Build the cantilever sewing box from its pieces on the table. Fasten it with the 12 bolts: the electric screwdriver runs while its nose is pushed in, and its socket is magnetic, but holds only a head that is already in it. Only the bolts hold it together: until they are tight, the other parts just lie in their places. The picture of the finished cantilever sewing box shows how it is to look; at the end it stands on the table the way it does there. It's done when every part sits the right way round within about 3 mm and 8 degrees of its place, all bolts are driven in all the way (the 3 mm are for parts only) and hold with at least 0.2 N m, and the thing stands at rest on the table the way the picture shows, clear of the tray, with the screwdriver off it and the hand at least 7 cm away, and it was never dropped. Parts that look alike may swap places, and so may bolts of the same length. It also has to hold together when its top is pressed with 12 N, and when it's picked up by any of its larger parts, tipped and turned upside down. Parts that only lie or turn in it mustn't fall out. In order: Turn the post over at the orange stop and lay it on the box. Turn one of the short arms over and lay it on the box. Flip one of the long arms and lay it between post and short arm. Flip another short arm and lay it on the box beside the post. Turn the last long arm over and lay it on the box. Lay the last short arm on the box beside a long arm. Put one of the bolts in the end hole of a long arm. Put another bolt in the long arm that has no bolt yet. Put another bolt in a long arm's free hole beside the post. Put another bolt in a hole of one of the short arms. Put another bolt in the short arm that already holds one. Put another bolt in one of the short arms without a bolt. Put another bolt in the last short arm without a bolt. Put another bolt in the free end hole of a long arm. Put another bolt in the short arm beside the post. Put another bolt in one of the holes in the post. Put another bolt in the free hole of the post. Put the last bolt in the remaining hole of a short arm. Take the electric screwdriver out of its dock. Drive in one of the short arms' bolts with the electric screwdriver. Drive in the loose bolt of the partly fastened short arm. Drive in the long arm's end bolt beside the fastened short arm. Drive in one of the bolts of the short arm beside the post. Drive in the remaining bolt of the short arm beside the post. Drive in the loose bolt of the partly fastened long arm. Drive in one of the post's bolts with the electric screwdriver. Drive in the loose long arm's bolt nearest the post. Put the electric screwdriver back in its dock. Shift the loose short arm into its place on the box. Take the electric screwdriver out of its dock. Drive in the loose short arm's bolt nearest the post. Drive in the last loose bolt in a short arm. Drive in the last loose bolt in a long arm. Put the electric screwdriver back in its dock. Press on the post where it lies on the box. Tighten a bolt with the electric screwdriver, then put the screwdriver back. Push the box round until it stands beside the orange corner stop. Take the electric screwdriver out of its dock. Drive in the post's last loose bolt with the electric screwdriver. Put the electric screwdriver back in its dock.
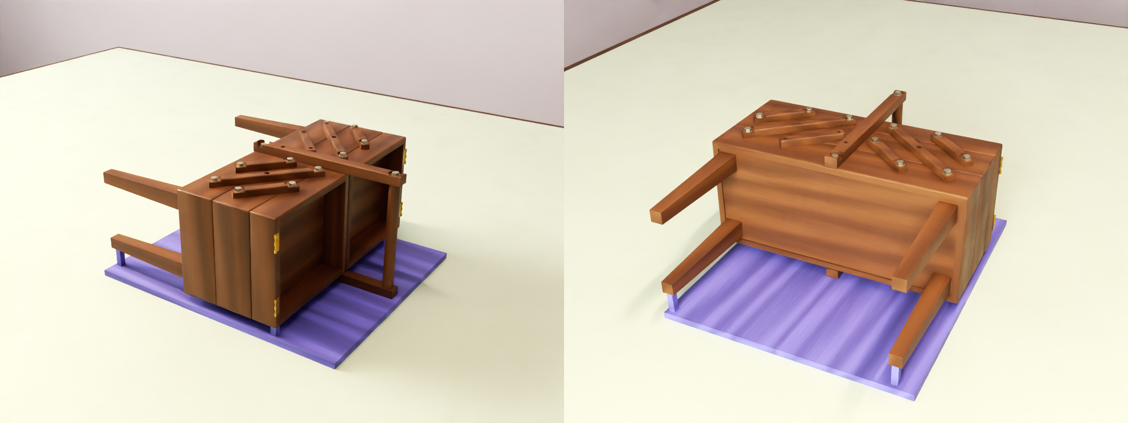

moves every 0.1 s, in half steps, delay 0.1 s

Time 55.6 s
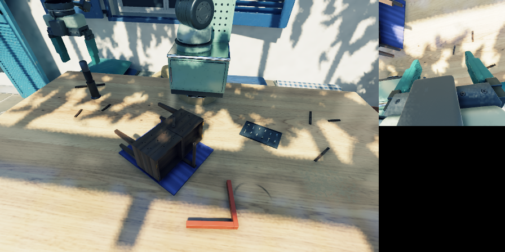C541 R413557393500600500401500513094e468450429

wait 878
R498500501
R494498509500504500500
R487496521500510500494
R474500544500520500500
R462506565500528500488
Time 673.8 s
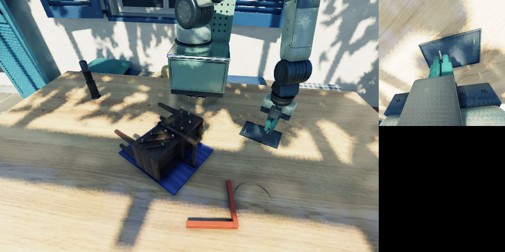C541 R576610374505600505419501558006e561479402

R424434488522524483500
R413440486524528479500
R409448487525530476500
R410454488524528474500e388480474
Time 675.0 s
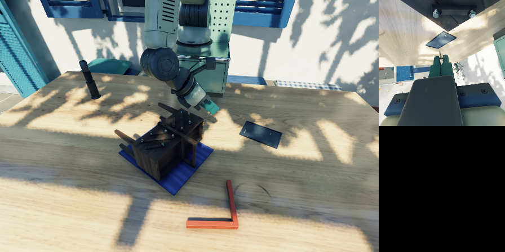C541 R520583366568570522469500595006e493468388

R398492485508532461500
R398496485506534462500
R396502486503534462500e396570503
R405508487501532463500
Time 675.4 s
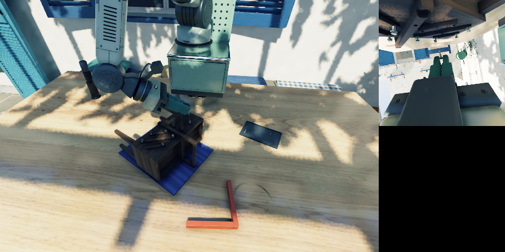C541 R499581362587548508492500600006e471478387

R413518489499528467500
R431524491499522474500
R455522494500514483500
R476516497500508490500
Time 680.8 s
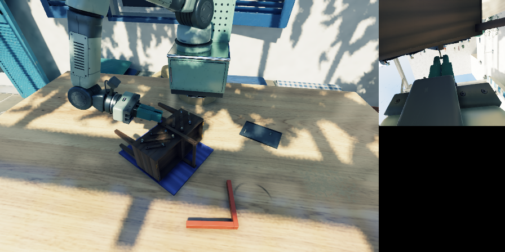C541 R480587360596526489512499599006e450498389

hold
R500504500
R500504500
R500504500
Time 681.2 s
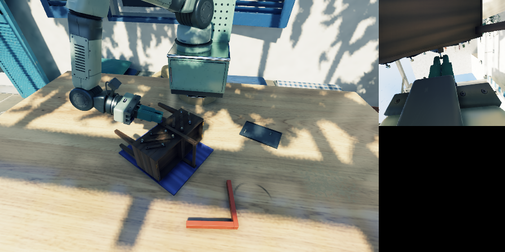C541 R480588360596525488513500599006e449499389

R500504500
hold
R500502500
R500502500
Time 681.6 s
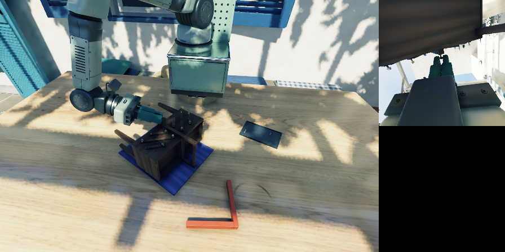C541 R480589360596525488513500599006e449500389

hold
hold
hold
hold
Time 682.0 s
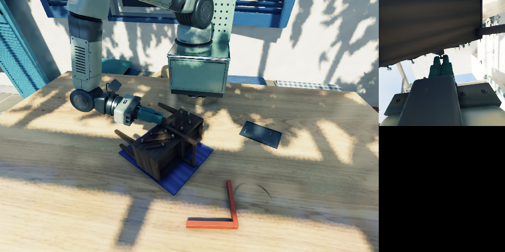C541 R480589360596525488513500599006e449500389

hold
hold
hold
hold
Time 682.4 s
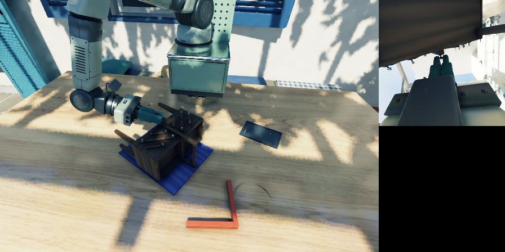C541 R480589360596525488513500599006e449500389

hold
hold
hold
hold
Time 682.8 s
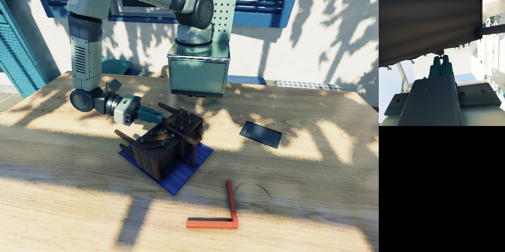C541 R480589360596525488513500599006e449500389

hold
hold
hold
hold
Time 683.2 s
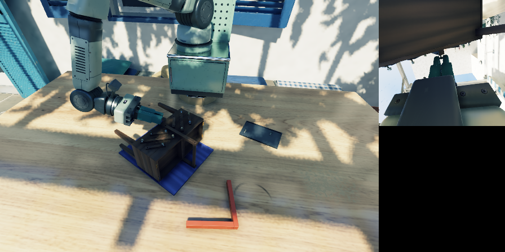C541 R480589360596525488513500599006e449500389

hold
hold
hold
hold
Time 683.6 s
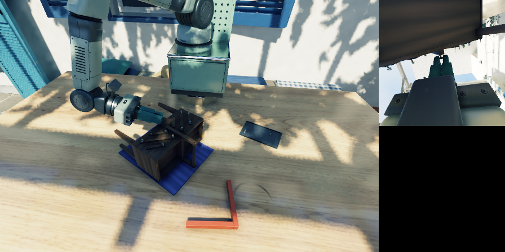C541 R480589360596525488513500599006e449500389

hold
hold
hold
hold
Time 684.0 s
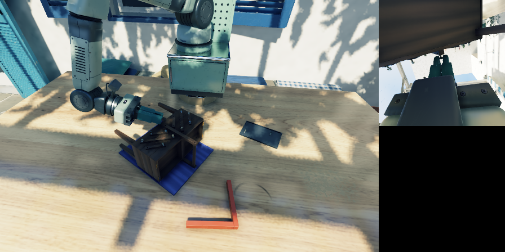C541 R480589360596525488513500599006e449500389

hold
hold
hold
hold
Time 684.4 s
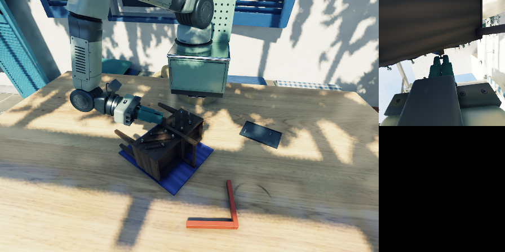C541 R480589360596525488513500599006e449500389

hold
hold
hold
hold
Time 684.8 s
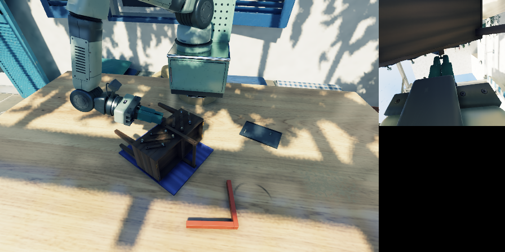C541 R480589360596525488513500599006e449500389

hold
hold
hold
hold
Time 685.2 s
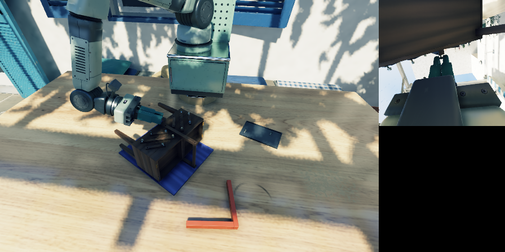C541 R480589360596525488513500599006e449500389

hold
hold
R500500500500500500514
R500500500500500500504
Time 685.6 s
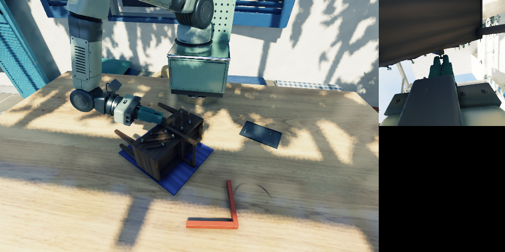C541 R480589360596525488513500599006e449500389

hold
hold
hold
R500498500
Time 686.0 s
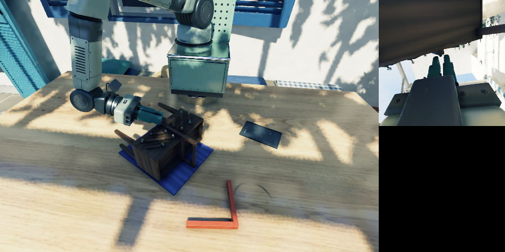C541 R480589360596525488513500599010e449500389

R500496500
R500492500
R500488500
R504484502499498503500
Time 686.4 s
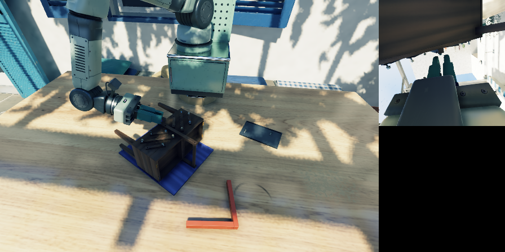C541 R480588360596525488513500599010e449499389

R509480503502496506505
R527476508502488513500
R550472517504480524504
R572478524505472533500
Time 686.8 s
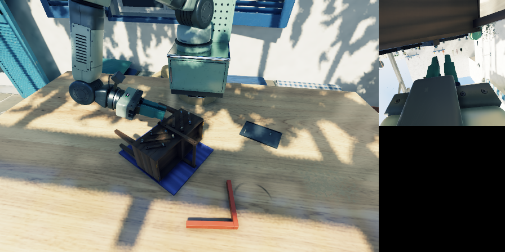C541 R484584361595532494507500600015e453493389

R581488527504466538500
R587502528501462540500
R592514529499460544503
R588524530496464544500
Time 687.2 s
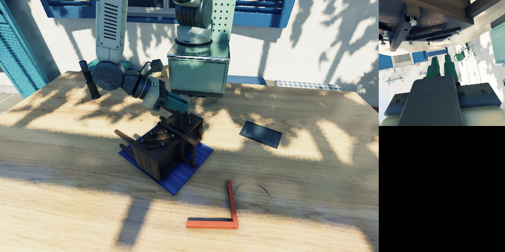C541 R501582367581556516483496598014e472477387

R586528527494464541505
R586534527491462540500
R583538526489464537500
R583542526486464536500
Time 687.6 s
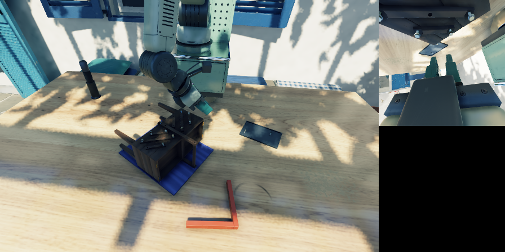C541 R519589373555578530459493591019e494469387

R579544524485466534503
R579546524482466534500
R577550525481466532500
R574552524480466531500
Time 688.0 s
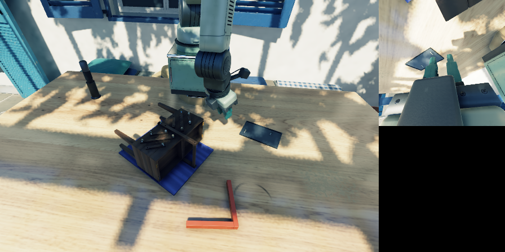C541 R536598378527592530440491580022e516468388

R574552524480468528503
R573552523479468526500
R571556522478468525500
R562554521479472522500
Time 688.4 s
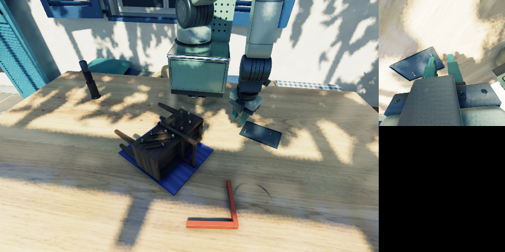C541 R551609383502598520425488565025e542472393

R550550517482478517500
R535540513488484511500
R519526507493492504500
R508512502497496502500
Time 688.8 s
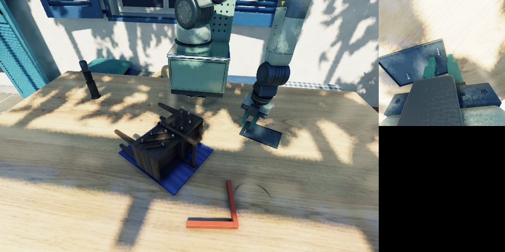C541 R560619386489599508418486555025e563481402

R503506501
hold
hold
hold
